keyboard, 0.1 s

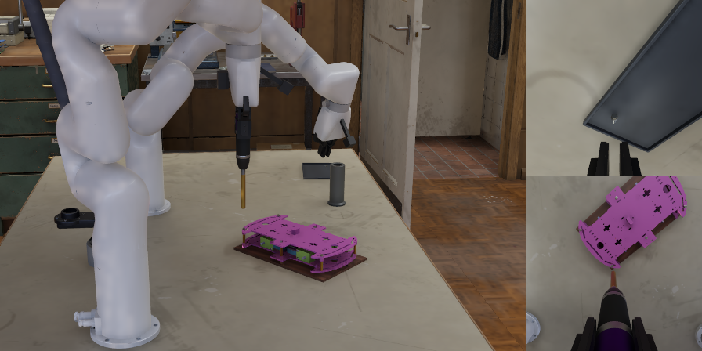R -45 415 1669, -1 100 -1, 14 -1 -99, 31. L 186 649 2315, -19 94 29, -83 0 -56, 9. Camera 709, 0 30 95, 100 0 0

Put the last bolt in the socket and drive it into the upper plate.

R> x12 L> f4 w1 e1
